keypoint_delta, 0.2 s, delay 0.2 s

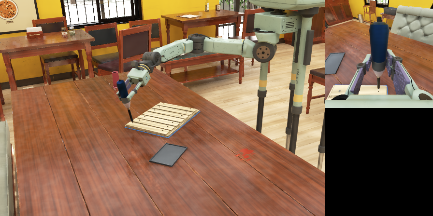R -186 518 1378, -47 44 -76, -85 -1 52, 37. Base. Camera 690, -2 39 92, 100 5 0

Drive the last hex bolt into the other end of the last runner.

R504505507486499509515499491
